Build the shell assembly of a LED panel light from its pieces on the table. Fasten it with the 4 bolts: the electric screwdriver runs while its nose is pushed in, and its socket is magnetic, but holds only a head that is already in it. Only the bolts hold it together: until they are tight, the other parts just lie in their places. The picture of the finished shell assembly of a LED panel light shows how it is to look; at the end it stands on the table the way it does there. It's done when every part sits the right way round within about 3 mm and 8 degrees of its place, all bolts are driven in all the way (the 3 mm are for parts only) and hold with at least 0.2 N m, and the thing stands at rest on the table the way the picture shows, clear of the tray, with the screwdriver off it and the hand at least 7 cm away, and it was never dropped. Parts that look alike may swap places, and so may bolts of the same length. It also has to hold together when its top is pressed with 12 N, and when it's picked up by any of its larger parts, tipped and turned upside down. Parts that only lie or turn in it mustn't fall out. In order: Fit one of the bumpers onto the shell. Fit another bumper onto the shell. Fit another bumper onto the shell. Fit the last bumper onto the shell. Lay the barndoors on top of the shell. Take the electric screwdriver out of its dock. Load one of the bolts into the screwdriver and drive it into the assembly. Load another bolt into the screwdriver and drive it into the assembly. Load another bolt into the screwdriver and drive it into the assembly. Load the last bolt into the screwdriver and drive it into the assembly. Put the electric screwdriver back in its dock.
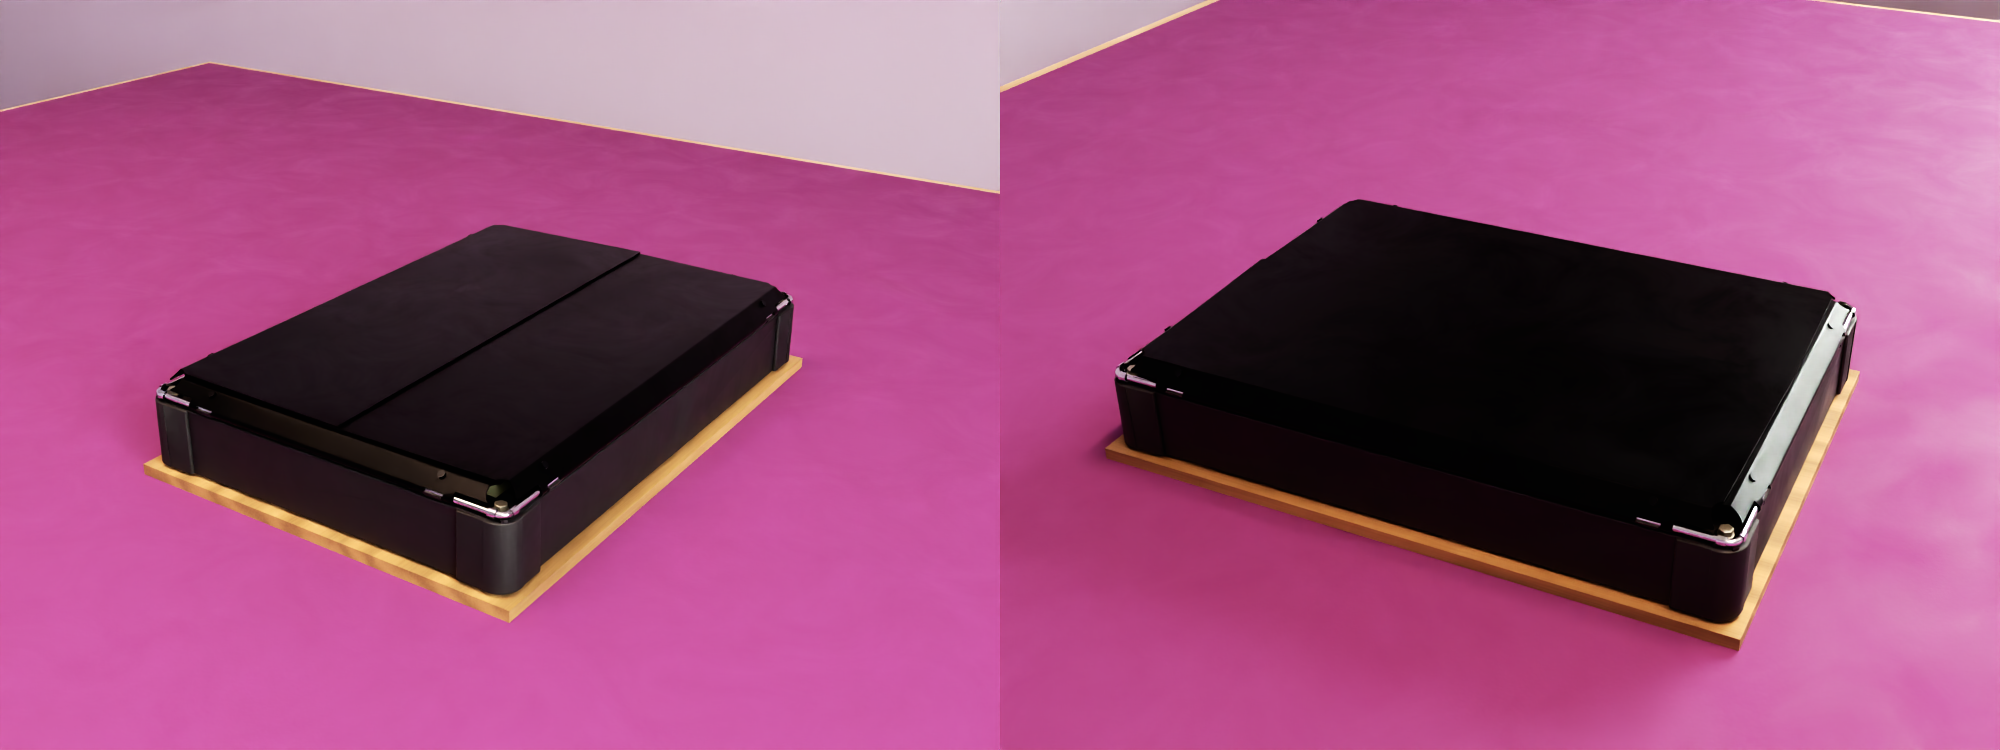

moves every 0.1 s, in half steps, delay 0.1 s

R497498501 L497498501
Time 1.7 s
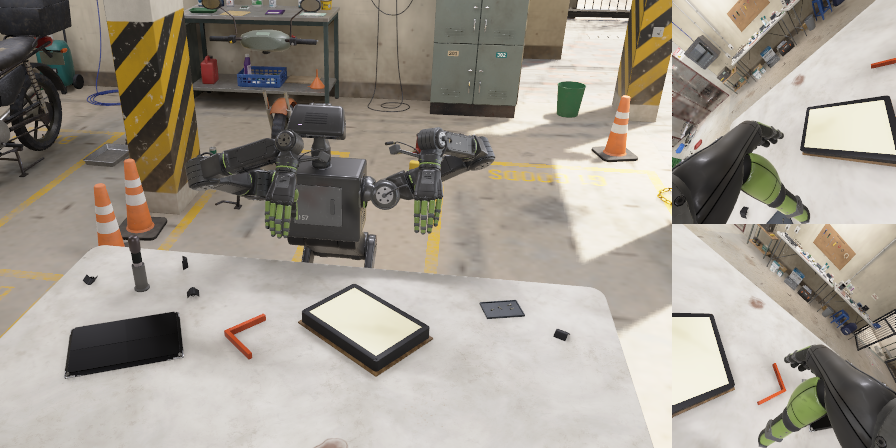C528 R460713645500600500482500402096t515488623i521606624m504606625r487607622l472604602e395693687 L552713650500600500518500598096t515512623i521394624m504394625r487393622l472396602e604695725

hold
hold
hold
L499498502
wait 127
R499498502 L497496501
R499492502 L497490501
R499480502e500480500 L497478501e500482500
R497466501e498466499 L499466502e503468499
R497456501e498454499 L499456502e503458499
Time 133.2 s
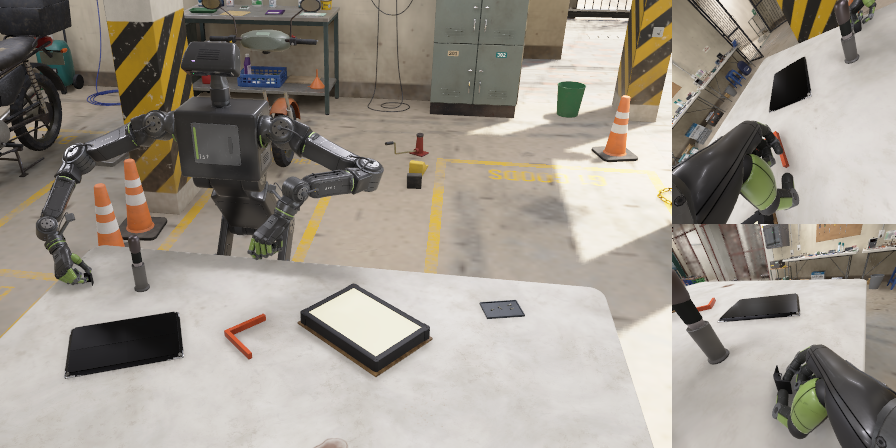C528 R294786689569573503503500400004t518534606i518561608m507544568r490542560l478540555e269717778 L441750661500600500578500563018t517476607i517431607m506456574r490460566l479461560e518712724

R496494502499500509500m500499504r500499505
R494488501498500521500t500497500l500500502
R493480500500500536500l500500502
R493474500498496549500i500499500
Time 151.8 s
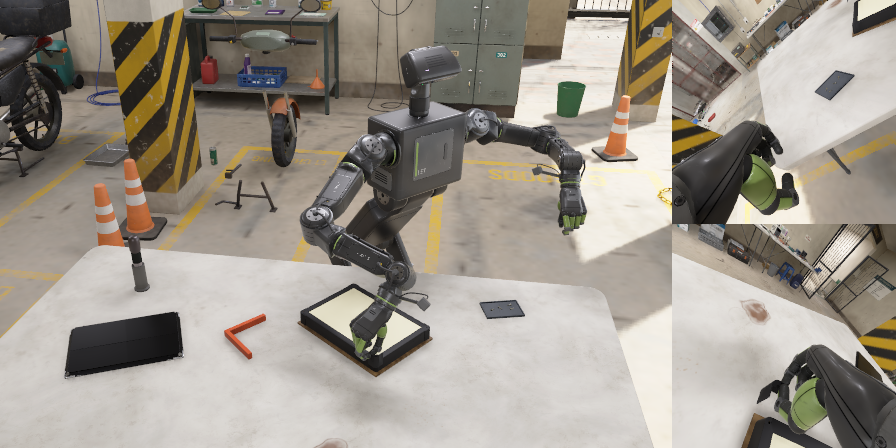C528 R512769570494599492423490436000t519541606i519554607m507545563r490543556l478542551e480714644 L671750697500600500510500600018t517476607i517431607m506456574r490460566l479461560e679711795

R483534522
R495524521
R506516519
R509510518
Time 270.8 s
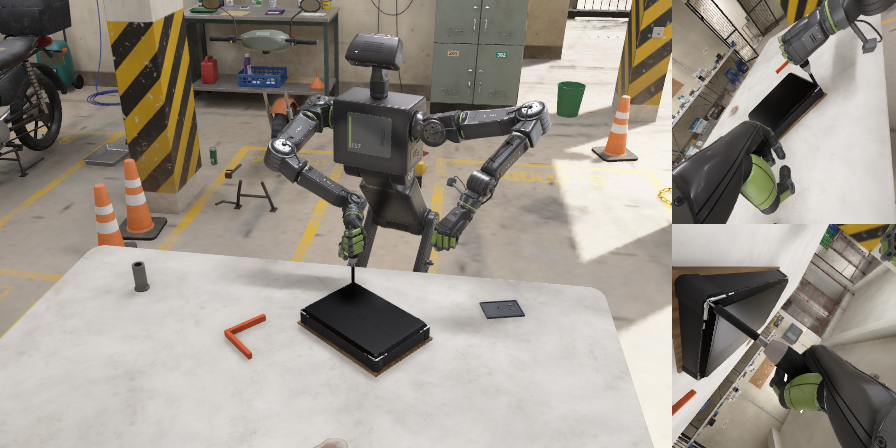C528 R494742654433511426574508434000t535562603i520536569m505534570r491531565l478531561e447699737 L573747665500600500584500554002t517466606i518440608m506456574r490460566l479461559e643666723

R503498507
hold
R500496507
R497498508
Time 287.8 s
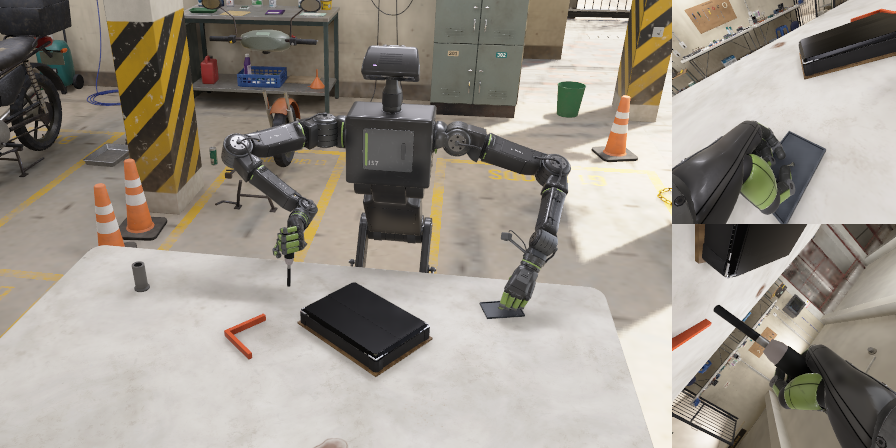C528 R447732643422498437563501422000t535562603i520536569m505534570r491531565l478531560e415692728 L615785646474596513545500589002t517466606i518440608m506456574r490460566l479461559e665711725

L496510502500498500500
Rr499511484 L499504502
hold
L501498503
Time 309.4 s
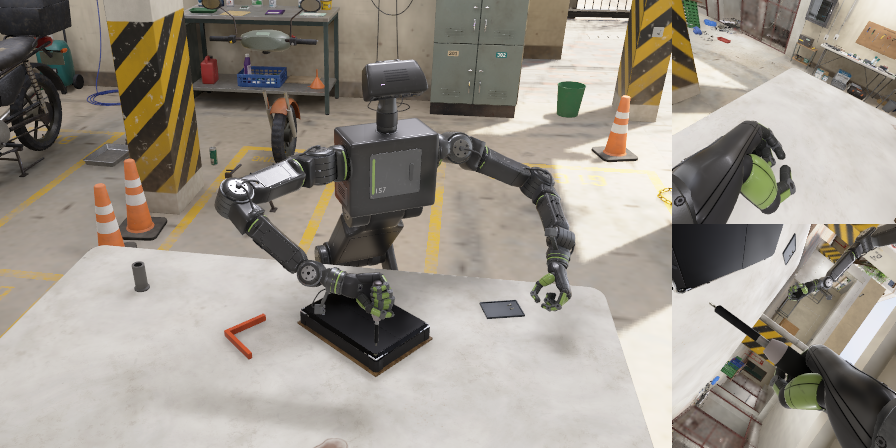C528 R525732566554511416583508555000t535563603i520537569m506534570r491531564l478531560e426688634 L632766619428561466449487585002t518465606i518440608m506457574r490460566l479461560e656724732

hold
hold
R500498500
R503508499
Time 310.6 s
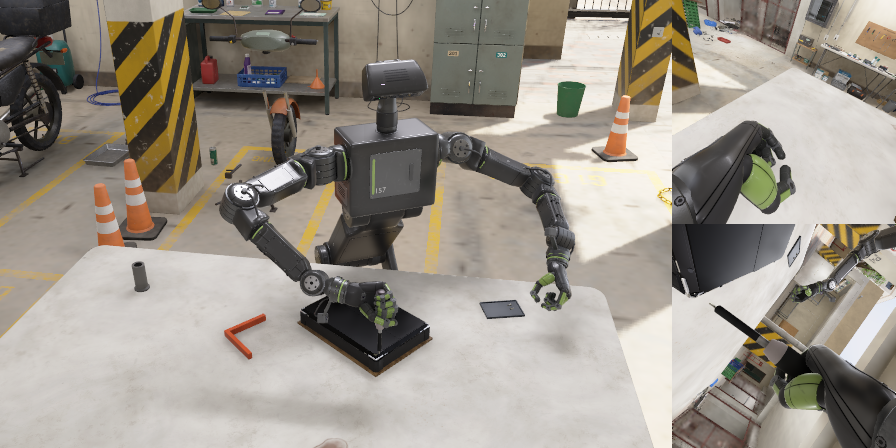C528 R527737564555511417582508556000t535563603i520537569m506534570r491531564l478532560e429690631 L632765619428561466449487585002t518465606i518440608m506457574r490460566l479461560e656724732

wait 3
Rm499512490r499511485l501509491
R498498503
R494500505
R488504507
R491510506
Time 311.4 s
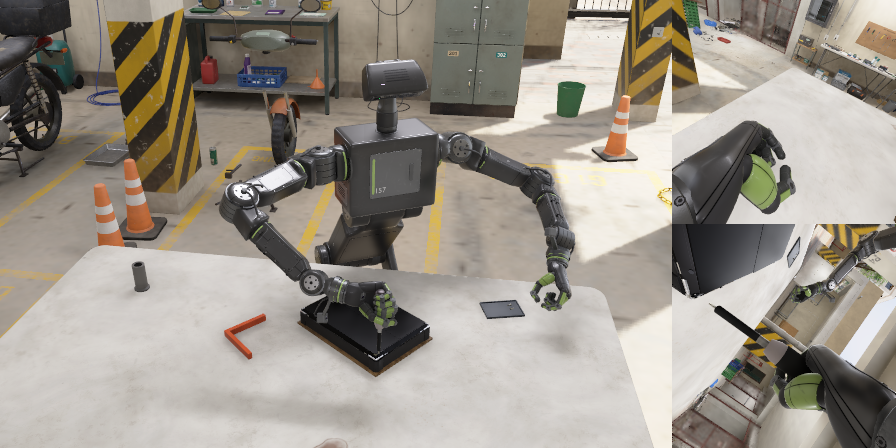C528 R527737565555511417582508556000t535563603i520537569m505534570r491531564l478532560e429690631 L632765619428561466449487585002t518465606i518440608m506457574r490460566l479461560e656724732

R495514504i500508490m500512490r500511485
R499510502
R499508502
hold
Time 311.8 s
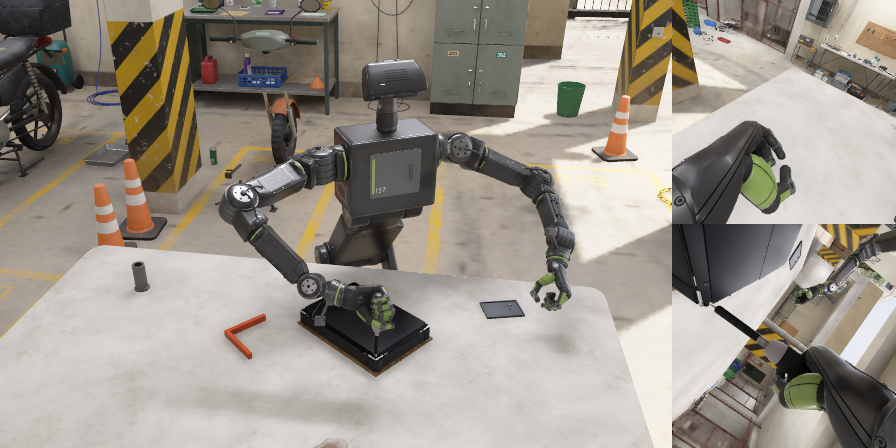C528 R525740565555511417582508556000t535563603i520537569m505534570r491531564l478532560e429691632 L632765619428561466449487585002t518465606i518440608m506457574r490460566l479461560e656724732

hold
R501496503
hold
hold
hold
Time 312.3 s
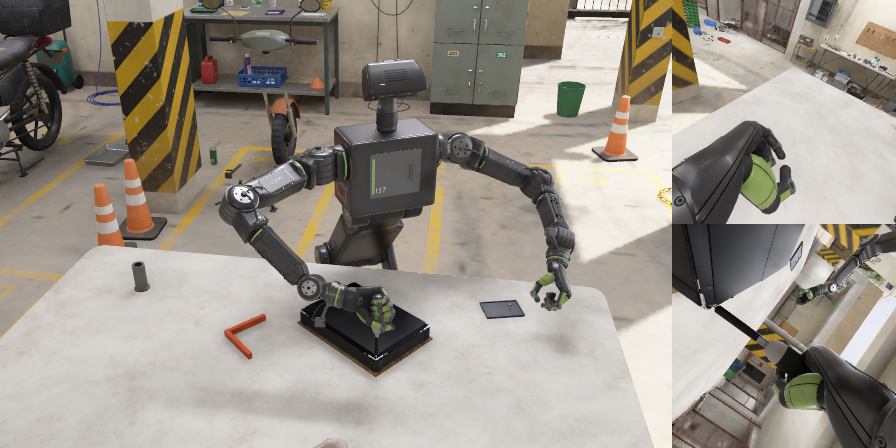C528 R525741565555511417582508556000t535563603i520537569m505534570r491531564l478532560e429692631 L632765619428561466449487585002t518465606i518440608m506457574r490460566l479461560e656724732

hold
Rm500512489r499511485
R499498502
R500500500
hold
R499500502i500508489
R498500503
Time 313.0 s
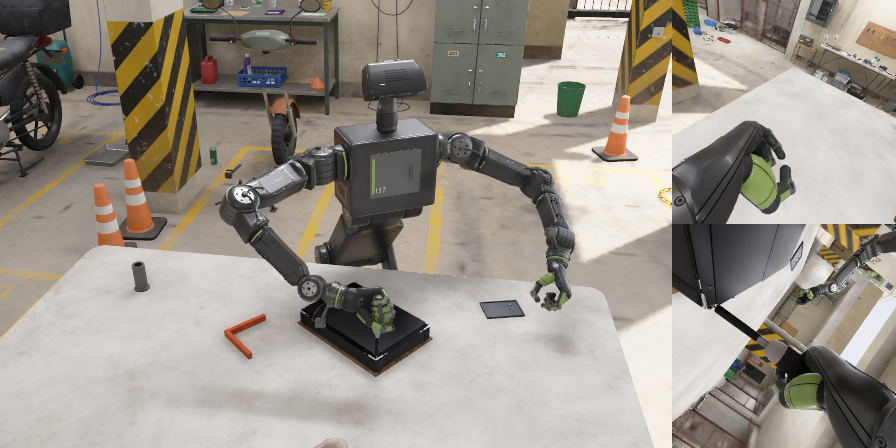C528 R526741565555511417582508556000t535563603i520537569m505534570r491531564l478532560e429692631 L632765619428561466449487585002t518465606i518440608m506457574r490460566l479461560e656724732

R498502503
R496500502
R496500502
R496500499
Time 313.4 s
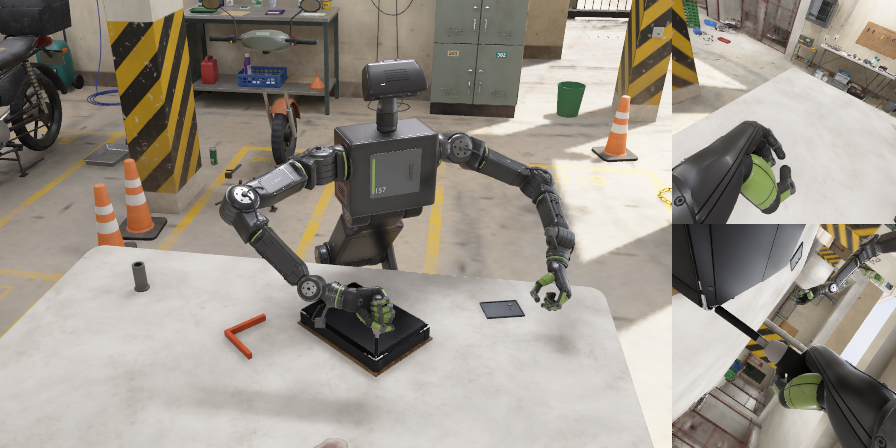C528 R525741565555511417582508556000t535563603i520537569m505534570r491531564l478532560e429692631 L632765619428561466449487585002t518465606i518440608m506457574r490460566l479461560e656724732

Rr498511485
R500498500
R503496499
R504496501
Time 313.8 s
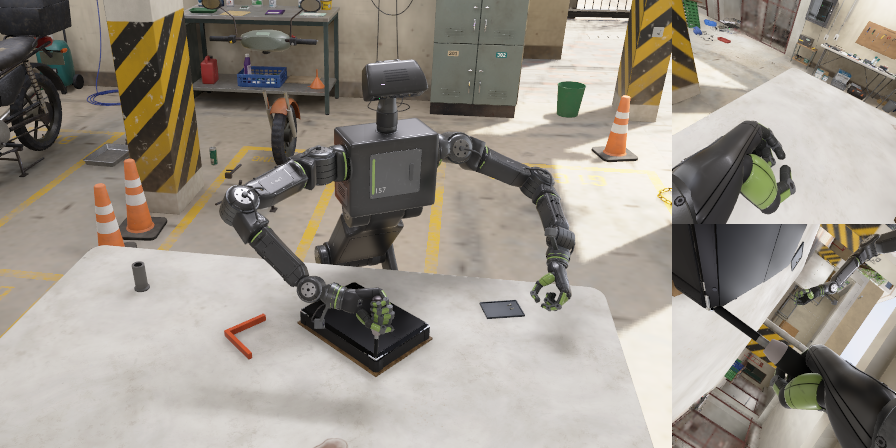C528 R525742565555511417582508556000t535563603i520537569m505534570r490531564l478532560e429692631 L632765619428561466449487585002t518465606i518440608m506457574r490460566l479461560e656724732

R504498501
R503498502
R502500504r499511485
R500500507m500512490
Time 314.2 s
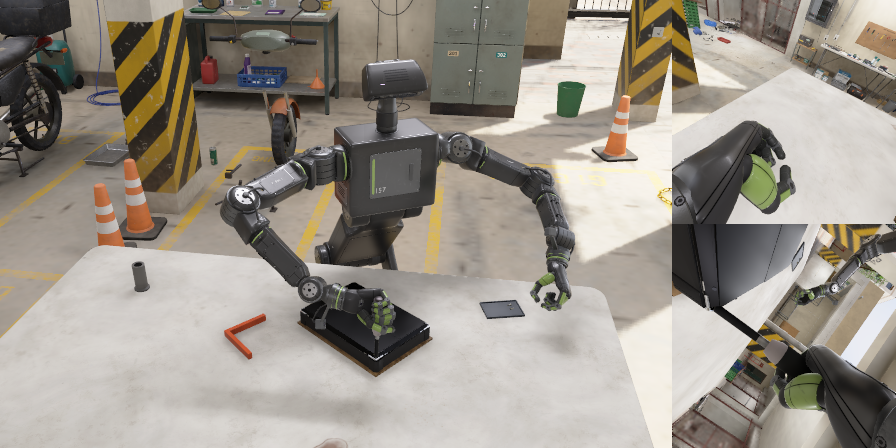C528 R526742565555511417582509556000t535563603i520536569m505534569r490531564l478532560e430692631 L632765619428561466449487585002t518465606i518440608m506457574r490460566l479461560e656724732

R497500508
R495500504
R493500503
R494500501r500511485
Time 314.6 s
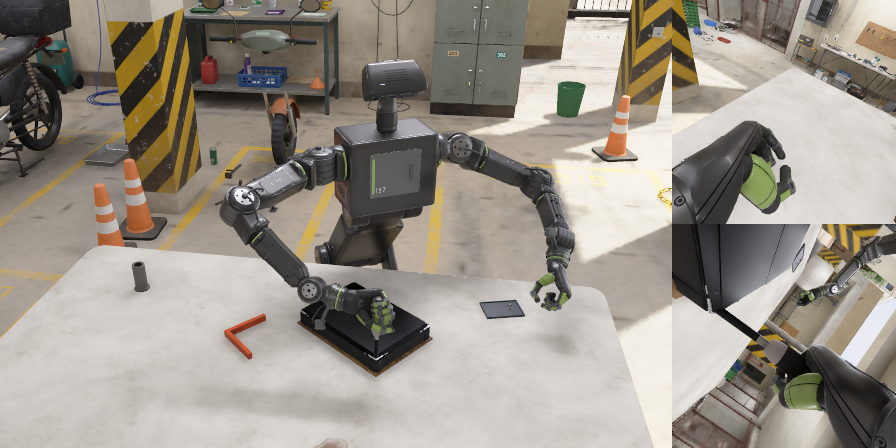C528 R525743565555511417582509556000t535563603i520536569m506534570r491531564l478532560e429692631 L632765619428561466449487585002t518465606i518440608m506457574r490460566l479461560e656724732

R496500499
R498500499
R501500498
R503500499
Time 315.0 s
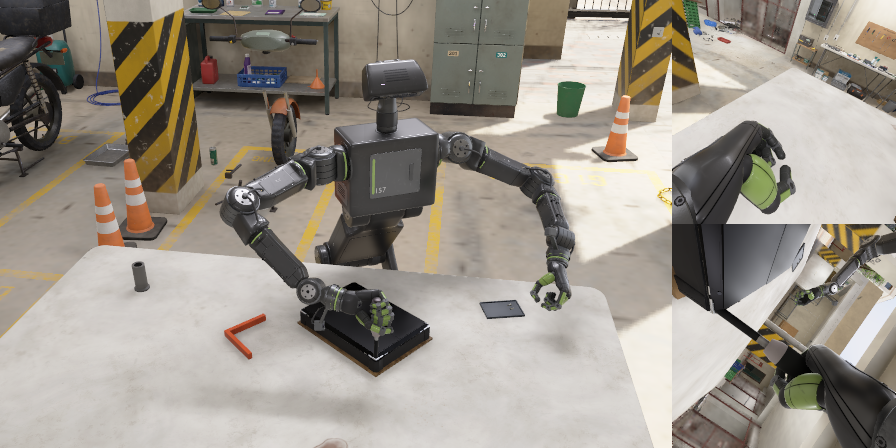C528 R525743565555511417582508556000t535563603i520537569m506534570r491531564l478532560e429693631 L632765619428561466449487585002t518465606i518440608m506457574r490460566l479461560e656724732

R502500501
R501498503
hold
Rr499511485
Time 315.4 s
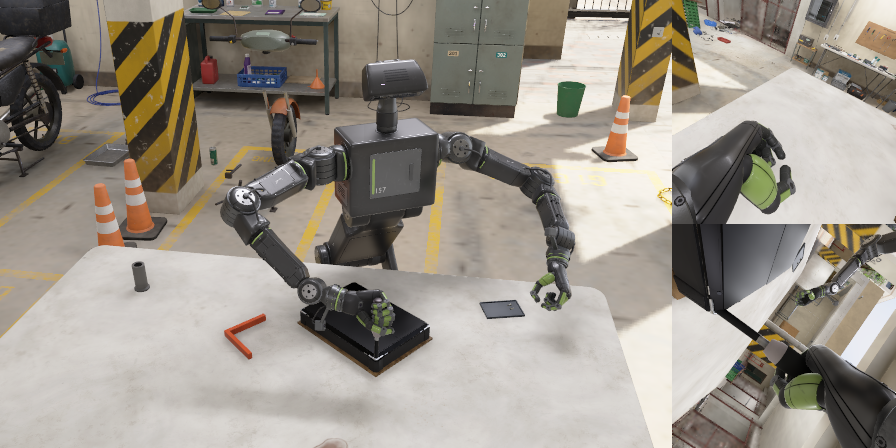C528 R525743565555511417582508556000t535563603i520537569m506534570r491531564l478532560e430693631 L632765619428561466449487585002t518465606i518440608m506457574r490460566l479461560e656724732

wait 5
R499502502
R500508500
R500510500
R500510500
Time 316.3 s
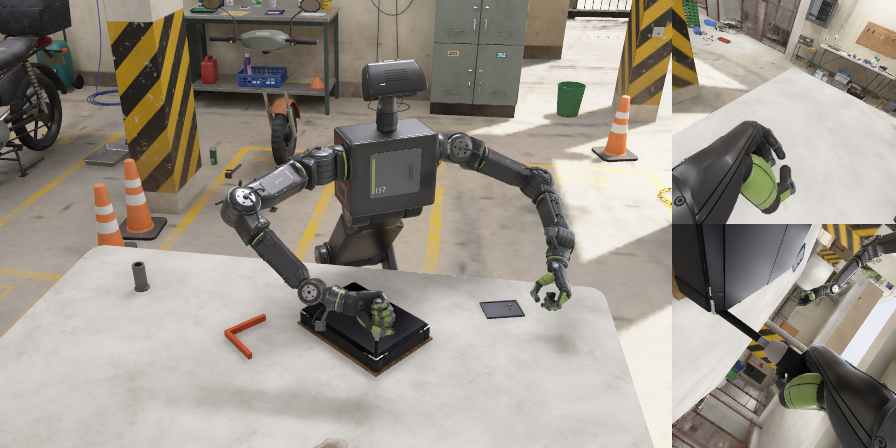C528 R526744565555511417582508556000t535563603i520536569m506534570r491531564l478532560e430693630 L632765619428561466449487585002t518465606i518440608m506457574r490460566l479461560e656724732

R500510500
R500510500r498510485
hold
R498508499i500509490
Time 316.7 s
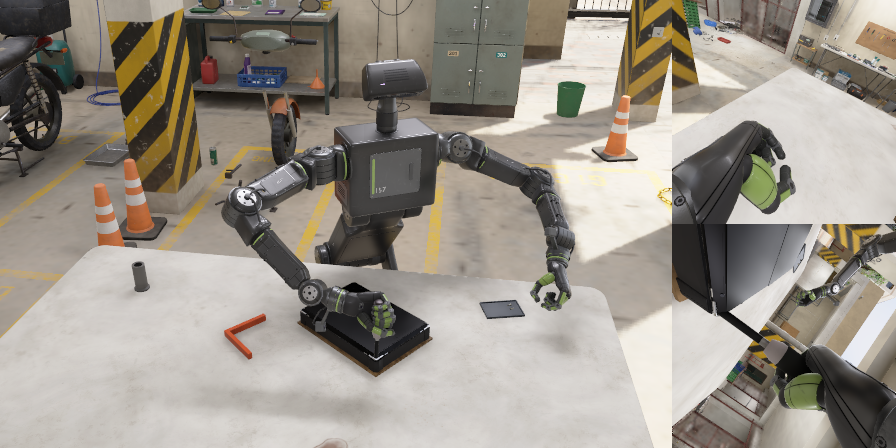C528 R526745565555512418582508556000t535563603i520536569m505534570r490531564l478532560e431693630 L632765619428561466449487585002t518465606i518440608m506457574r490460566l479461560e656724732

hold
Rr499511485
R497508501
Rr500511485
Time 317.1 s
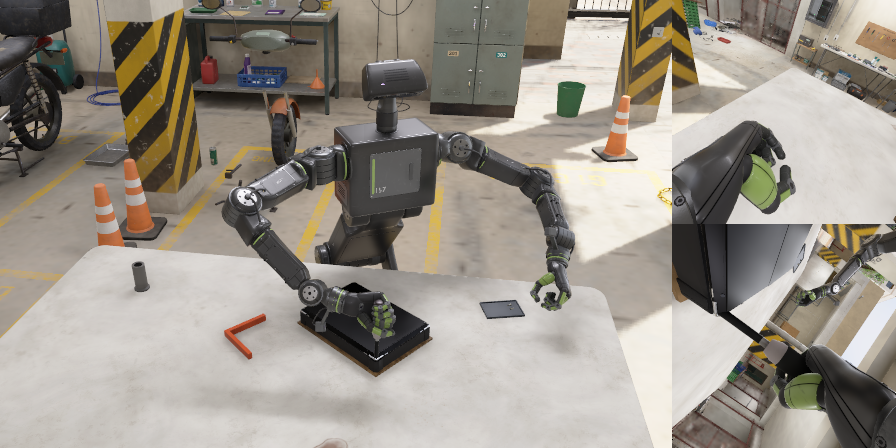C528 R526745565555513418582508556000t535563603i520537569m505534570r490531564l478532560e431693630 L632765619428561466449487585002t518465606i518440608m506457574r490460566l479461560e656724732

hold
R499508502
R499510502
hold
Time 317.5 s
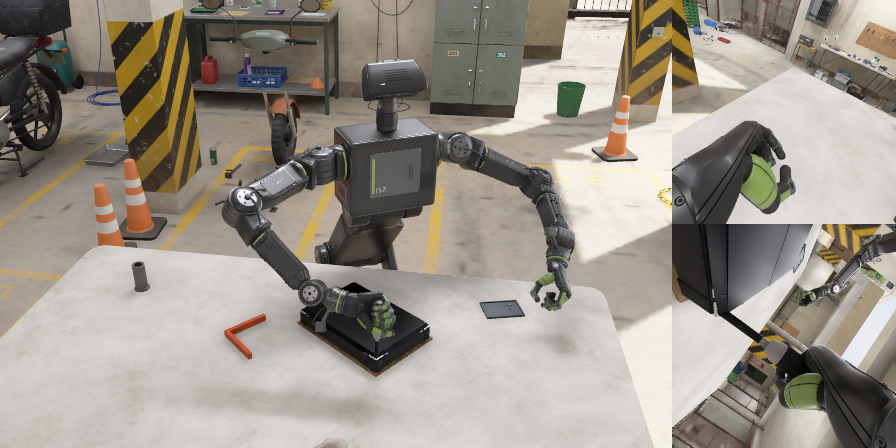C528 R526745565555513418582508556000t535563603i520537569m506534570r491531564l478532560e431693630 L632765619428561466449487585002t518465606i518440608m506457574r490460566l479461560e656724732

Rl501509491
hold
hold
hold
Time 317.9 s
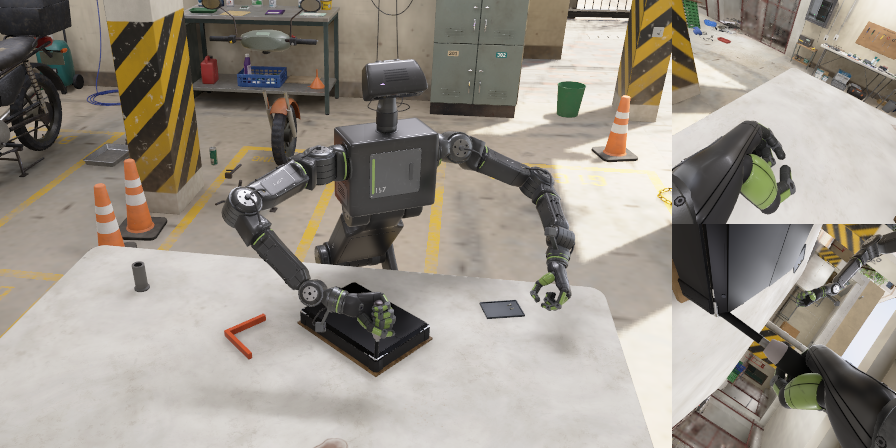C528 R526745565555513418582508556000t535563603i520537569m506534570r491531564l478532560e431693630 L632765619428561466449487585002t518465606i518440608m506457574r490460566l479461560e656724732

hold
hold
hold
hold
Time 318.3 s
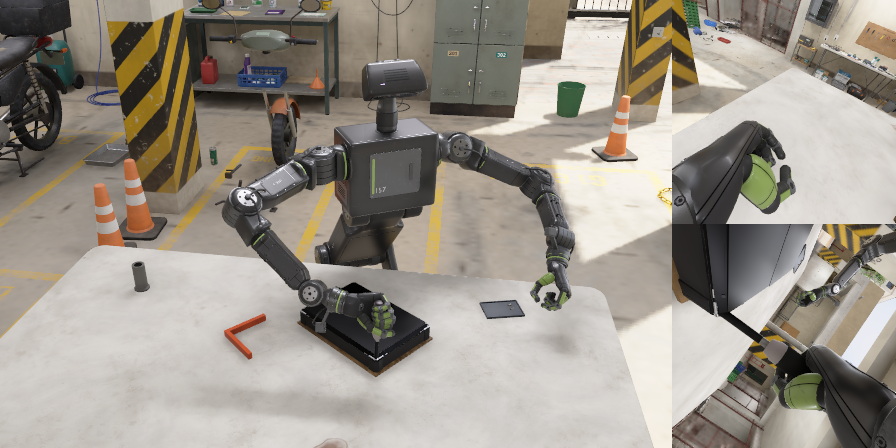C528 R526745565555513418582508556000t535563603i520537569m506534570r491531564l478532560e431693630 L632765619428561466449487585002t518465606i518440608m506457574r490460566l479461560e656724732

R499508502
hold
hold
R499508502
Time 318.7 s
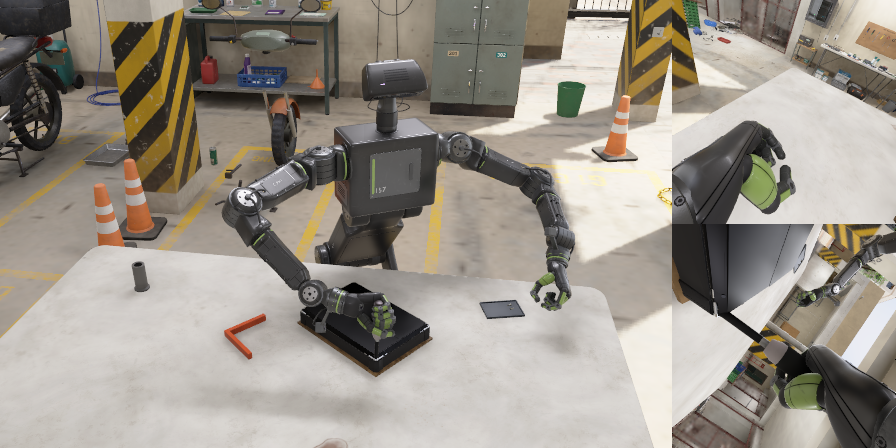C528 R526745565555513418582508556000t535563603i520537569m506534570r491531564l478532560e431693630 L632765619428561466449487585002t518465606i518440608m506457574r490460566l479461560e656724732

hold
hold
R500510500
hold
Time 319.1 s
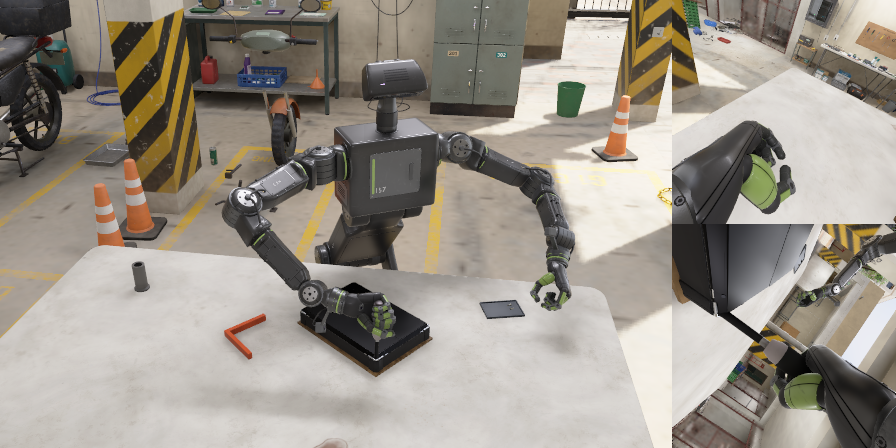C528 R526745565555513418582508556000t535563603i520537569m506534570r491531564l478532560e431693630 L632765619428561466449487585002t518465606i518440608m506457574r490460566l479461560e656724732

R497508501
hold
hold
R499508502r499510484
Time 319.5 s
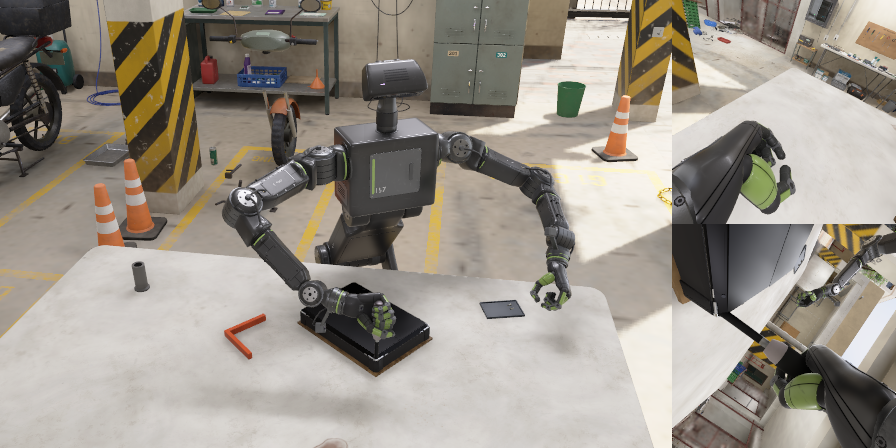C528 R526746565555513418582508557000t535563603i520537569m505535570r491532565l478532560e431693630 L632765619428561466449487585002t518465606i518440608m506457574r490460566l479461560e656724732

Rl501509490
R499510502497502498500
hold
R497508501
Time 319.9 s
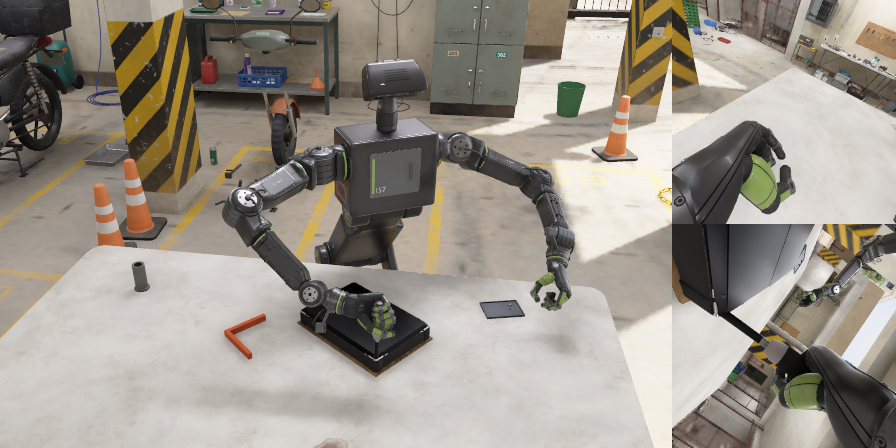C528 R526746565555513418582508556000t535563603i520537569m505534570r491531564l478532560e431693630 L632765619428561466449487585002t518465606i518440608m506457574r490460566l479461560e656724732

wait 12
Rm500512489
Rl502509491
hold
hold
hold
hold
hold
hold
hold
hold
hold
hold
hold
Rr500510484l501509491
hold
Rm499512490
Ri499508489
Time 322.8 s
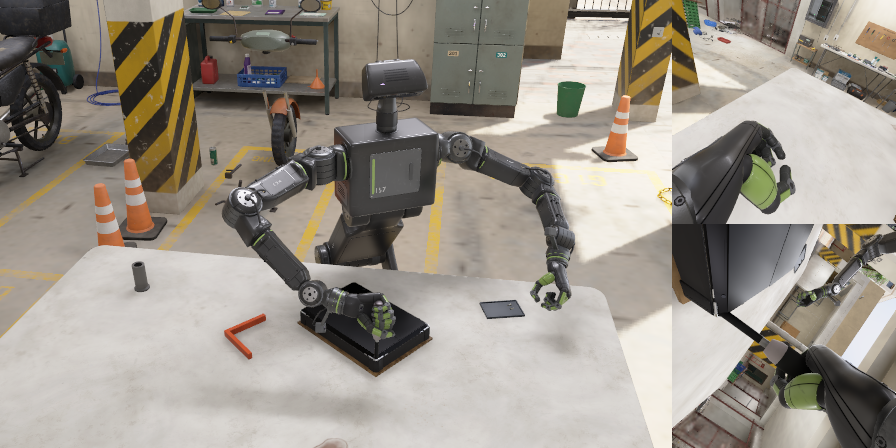C528 R526746565555513417582508556000t535563603i520537569m506534569r491531564l478532560e431693630 L632765619428561466449487585002t518465606i518440608m506457574r490460566l479461560e656724732

hold
Rm500512490
hold
hold
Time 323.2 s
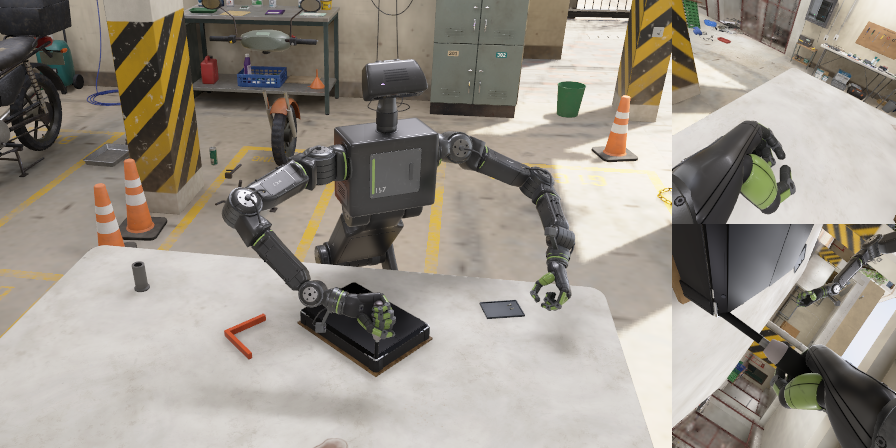C528 R526746565555513417582508556000t535563603i520536569m505534570r491531564l478532560e431693630 L632765619428561466449487585002t518465606i518440608m506457574r490460566l479461560e656724732

Ri500508489
Rr499510484
R499510502
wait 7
Ri500509490
hold
hold
Rm501512490
hold
hold
hold
Rm500512490
hold
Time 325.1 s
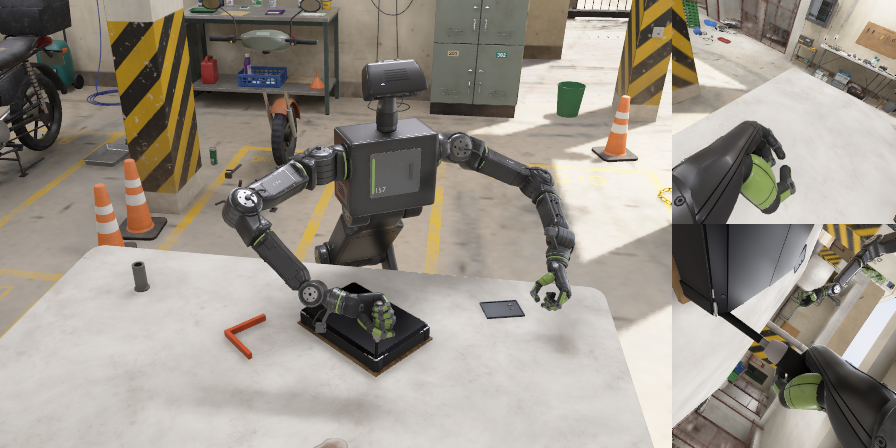C528 R526746565555513417582508556000t535563603i520536569m506534570r491531564l478532560e431693630 L632765619428561466449487585002t518465606i518440608m506457574r490460566l479461560e656724732

R499506502 L497500501501500498500
R499502502 L494502498501498496500
R499488502 L489504498503496492500
R499472502 L486506500505494489500
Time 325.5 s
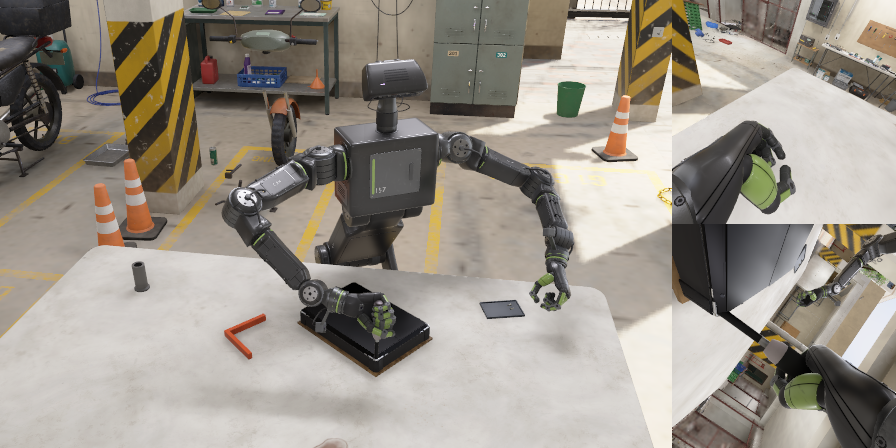C528 R526745565555513417582509556000t535563603i520537569m506534570r491531564l478532560e431693630 L631766619430563466448488584002t518465606i518440608m506457574r490460566l479461560e656724732

R489458502495508497500m499512490 L483508500509490484500
R472446505495518497500 L479510498508488481500
R461458507495524497500 L479510498508490481500
R457474507498526496500 L483508500507492483500
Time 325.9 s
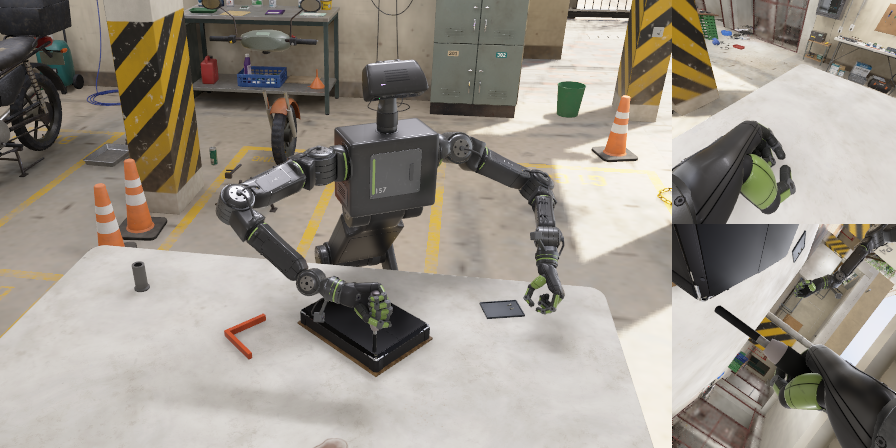C528 R522737565548510413587509548000t535563603i520537569m505534570r491531564l478532560e426692634 L628769618440572465440489580002t518465606i518440608m506457574r490460566l479461560e655726731

R458486505497528498500 L484508499506492485500
R458488505497528498500 L487508498505492486500
R457490507497528498500 L485508497506492487500
R455490506497530498500m500512490 L485508497506492487500
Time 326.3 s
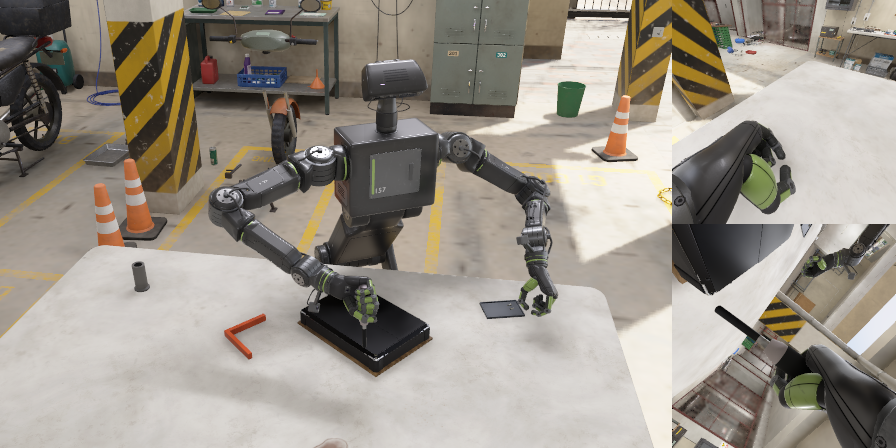C528 R512734565529507405595507529000t535563603i520537569m505534570r491531564l478532560e418698643 L625771618451580465435493575002t518465606i518440608m506457574r490460566l479461560e652731728

R455492506496532499500 L485508497505492486500
R452492503496534499500 L485510497506492485500
R439492504497542498500 L478514497508490481500
R422490505495554497500 L473516494510486478500
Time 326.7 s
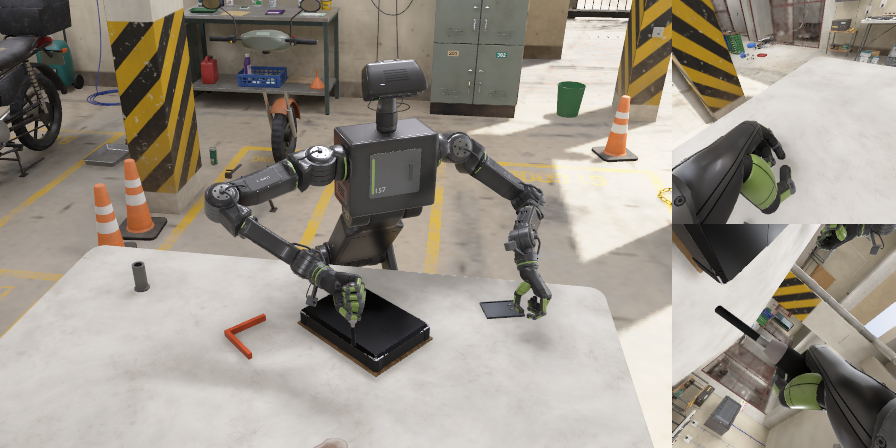C528 R501733566505503400600506505000t535563603i520537569m505534570r491531564l478532560e415697648 L622774617462586466429497571002t518465606i518440608m506457574r490460566l479461560e649736724

R413488506495560497500 L472516495511486476500e470532455
R414490509495560497500i501508489 L475512495510488478500
R416490506493558495500 L479512495508490481500
R423490503493552495500 L483510496506492485500
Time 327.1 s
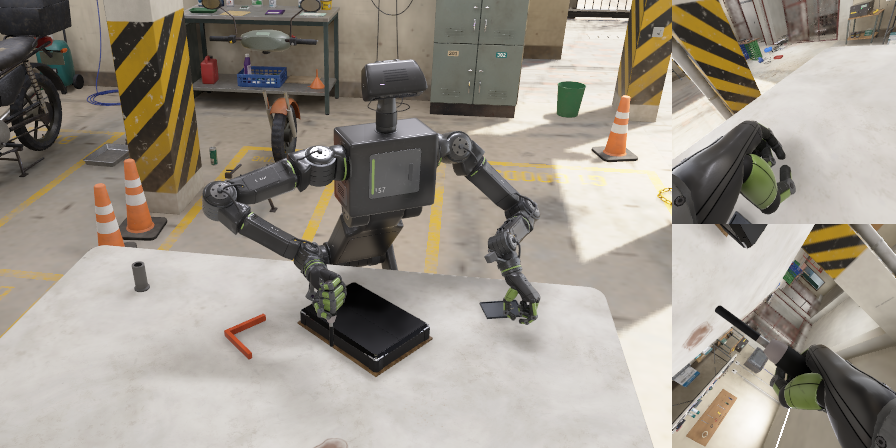C528 R481731567463500407593503463000t535563603i520537569m505534570r491531564l478531560e413697650 L617777615480593470423504564002t518465606i518440608m506457574r490460566l479461560e643743715

R443490502495540497500i500508489 L488506499505494489500
R464492502497528498500 L494504501503496492500
R486492503498514499500 L499502502
R498494503
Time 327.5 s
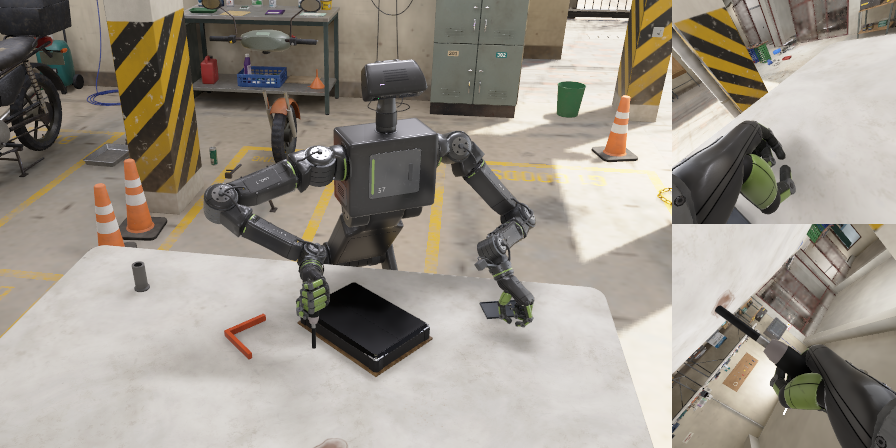C528 R468730567440498420580500440000t535563603i520537569m505534570r491531564l478531560e414699649 L615779615489595472421508561002t518465606i518440608m506457574r490460566l479461560e638746710

hold
hold
hold
L501498503 B497502500
B487508501
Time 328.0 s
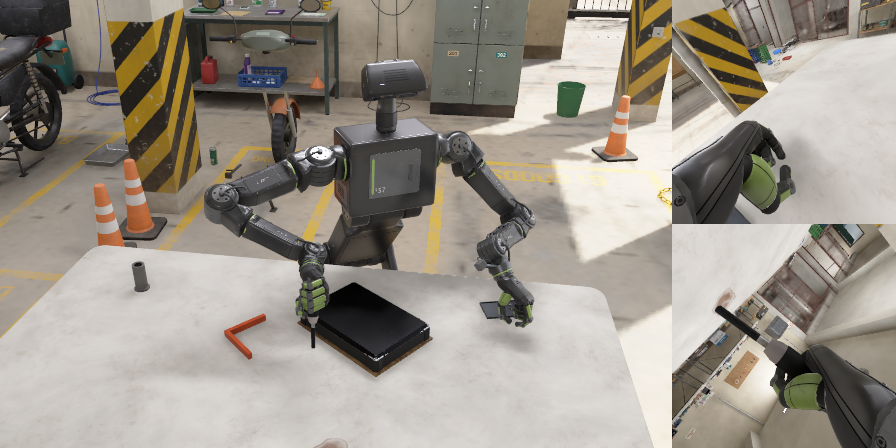C528 R468730568440498420580500440000t535563603i520537569m505534570r491531564l478531560e414699649 L615779615489595472421508561002t518465606i518440608m506457574r490460566l479461560e638746710

Ri499508489 B473516502
B461522503
Rl501510492 B454526503
B452528504
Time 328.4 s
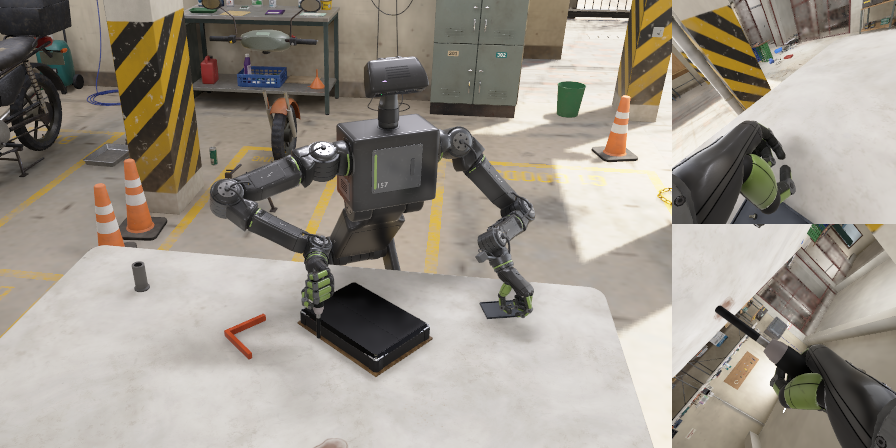C528 R472730581440498420580500440000t535563603i520537569m505534570r491531564l478531560e417699660 L619779629489595472421508560002t518465606i518440608m506457574r490460566l479461560e641746723

B456525503
B465520503
B478513502
hold
